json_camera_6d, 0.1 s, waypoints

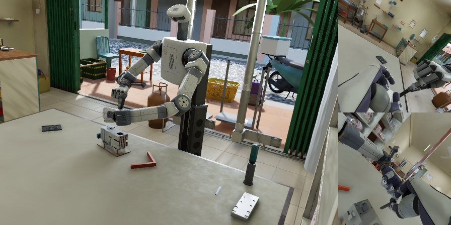R -275 -33 1613, -20 96 -19, -11 -21 -97, 0, tips 15 40 124, 17 52 126, 7 43 66, -9 40 59, -21 40 53. L -287 -2 1565, 13 2 99, 98 14 -14, 11, tips 18 -29 106, 17 -66 108, 6 -43 74, -10 -40 66, -22 -40 59. Base. Camera 778, 9 -94 -34
{"right": {"position": [-0.275, -0.033, 1.613], "rotation": [0.974, 0.174, -0.144, -0.106, -0.210, -0.972], "gripper": 0.000, "thumb": [0.015, 0.040, 0.124], "index": [0.017, 0.052, 0.126], "middle": [0.007, 0.043, 0.066], "ring": [-0.009, 0.040, 0.059], "little": [-0.021, 0.040, 0.053]}, "left": {"position": [-0.287, -0.002, 1.565], "rotation": [0.139, -0.990, 0.002, 0.981, 0.137, -0.136], "gripper": 0.011, "thumb": [0.018, -0.029, 0.106], "index": [0.017, -0.066, 0.108], "middle": [0.006, -0.043, 0.074], "ring": [-0.010, -0.040, 0.066], "little": [-0.022, -0.040, 0.059]}, "base": [0.000, 0.000, 0.000]}

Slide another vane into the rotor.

{"right": {"position": [-0.275, -0.033, 1.613], "rotation": [0.974, 0.173, -0.144, -0.106, -0.210, -0.972], "gripper": 0.000, "thumb": [0.016, 0.051, 0.120], "index": [0.018, 0.040, 0.121], "middle": [0.007, 0.044, 0.063], "ring": [-0.010, 0.041, 0.056], "little": [-0.021, 0.040, 0.052]}, "left": {"position": [-0.288, -0.002, 1.556], "rotation": [0.143, -0.990, 0.020, 0.981, 0.139, -0.137], "gripper": 0.011, "thumb": [0.018, -0.029, 0.106], "index": [0.017, -0.066, 0.108], "middle": [0.006, -0.043, 0.074], "ring": [-0.010, -0.040, 0.064], "little": [-0.022, -0.039, 0.059]}, "base": [0.000, 0.000, -0.001]}
